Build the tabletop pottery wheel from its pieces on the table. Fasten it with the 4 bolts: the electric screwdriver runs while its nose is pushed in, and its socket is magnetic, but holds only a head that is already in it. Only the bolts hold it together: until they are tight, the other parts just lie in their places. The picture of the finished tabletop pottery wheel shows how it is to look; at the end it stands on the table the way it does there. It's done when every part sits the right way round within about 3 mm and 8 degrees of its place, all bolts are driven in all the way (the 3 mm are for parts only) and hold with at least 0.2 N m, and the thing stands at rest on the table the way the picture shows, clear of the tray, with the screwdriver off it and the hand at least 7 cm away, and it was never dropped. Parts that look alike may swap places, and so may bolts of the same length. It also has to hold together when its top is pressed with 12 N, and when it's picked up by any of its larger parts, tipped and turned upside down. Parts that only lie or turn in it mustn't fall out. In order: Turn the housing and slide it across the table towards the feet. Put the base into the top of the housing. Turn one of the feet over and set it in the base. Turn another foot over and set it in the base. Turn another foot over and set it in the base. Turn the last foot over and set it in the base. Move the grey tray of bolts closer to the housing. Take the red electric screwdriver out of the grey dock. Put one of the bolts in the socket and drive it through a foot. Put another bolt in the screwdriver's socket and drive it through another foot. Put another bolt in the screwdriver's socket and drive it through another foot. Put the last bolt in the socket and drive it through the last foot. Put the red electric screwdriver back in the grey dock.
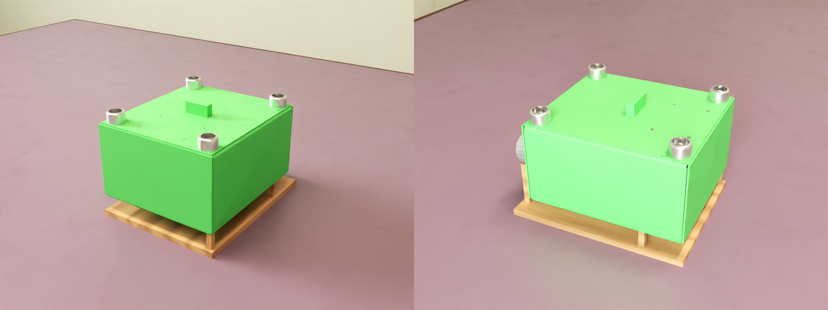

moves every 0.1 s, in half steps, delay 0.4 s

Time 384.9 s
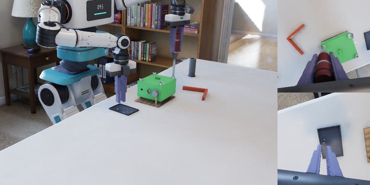C519 R480634615501600498584500554014e414557585 L546590664501600503426502433034e531523738

hold
hold
L501506501
hold
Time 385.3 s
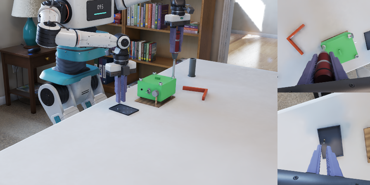C519 R480634615501600498584500554014e414557585 L546590664500600503426502433034e531523738

hold
L500508500
hold
L499508499
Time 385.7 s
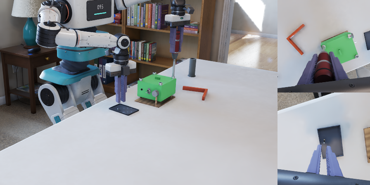C519 R480634615501600498584500554014e414557585 L546590664500600503426502433034e531523738

hold
hold
hold
hold
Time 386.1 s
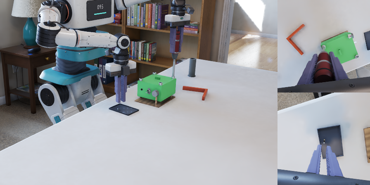C519 R480634615501600498584500554014e414557585 L546590664501600503426502433034e531523738

hold
hold
hold
hold
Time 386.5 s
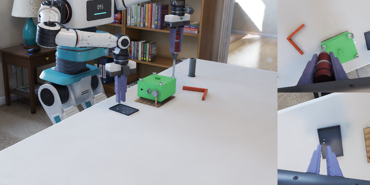C519 R480634615501600498584500554014e414557585 L546590664501600503426503433034e531523738

hold
hold
hold
hold
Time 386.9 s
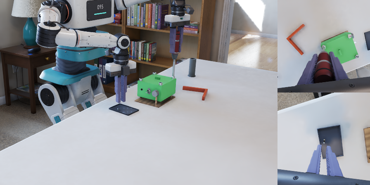C519 R480634615501600498584500554014e414557585 L546590664501600503426503433034e531523738

L500506500
Le499498501
L501508501
hold
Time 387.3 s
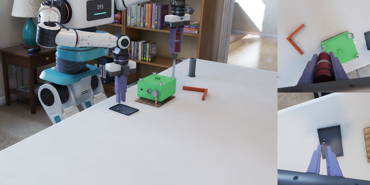C519 R480634615501600498584500554014e414557585 L546590664501600503426503433034e531523738

hold
hold
L501506499
hold
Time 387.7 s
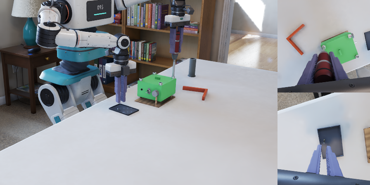C519 R480634615501600498584500554014e414557585 L546590664501600503426502433034e531522738

hold
hold
hold
hold
